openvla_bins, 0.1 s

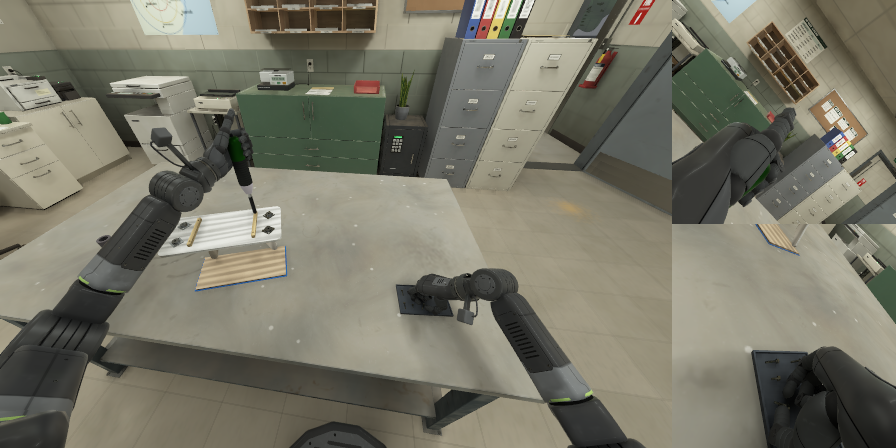R 255 244 662, -2 77 64, -75 -44 50, 3, tips 18 34 106, 18 60 107, 7 43 74, -10 40 66, -21 39 60. L -192 -214 556, 90 -35 27, 44 67 -59, 0, tips 65 -95 80, 22 -42 78, 5 -40 77, -11 -36 75, -29 -44 76. Base. Head 7 38. Camera 1377, -1 -76 -65

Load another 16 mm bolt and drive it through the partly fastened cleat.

128 128 128 128 128 128 7 128 128 128 128 128 128 128 128 128 128 128 128 128 128 128 128 123 124 128 128 128 1 128 128 128 128 128 128 128 128 128 128 128 128 128 128 128 128 128 128 128 128
